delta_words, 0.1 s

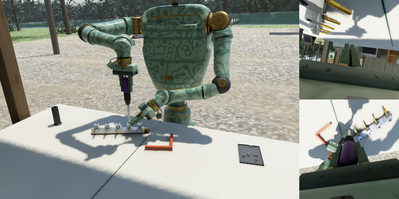R -123 334 1038, 0 100 0, -90 0 43, 32. L -110 517 1043, -80 53 -28, 33 0 -94, 3. Base. Camera 618, -1 35 94, 100 4 0

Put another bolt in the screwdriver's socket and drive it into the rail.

R up 1 close 32 L right 0 tipaway 0 open 15
